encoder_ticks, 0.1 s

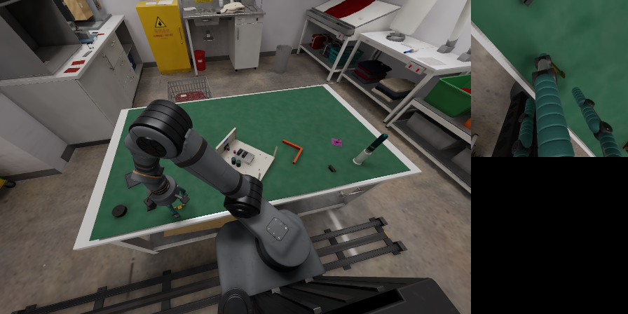R joints -34 -32 28 127 -7 28 -40, 311 355 59, 0 0 -100, 99 15 0, 81. Torso joints 699. Base. Camera 12 152 764, 58 -13 -80, -22 -98 0
1663,1685,2372,3494,1967,2370,1591,81,699,0,0,2048

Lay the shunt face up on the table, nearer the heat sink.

1663,1684,2376,3495,1968,2365,1593,81,699,0,0,2048
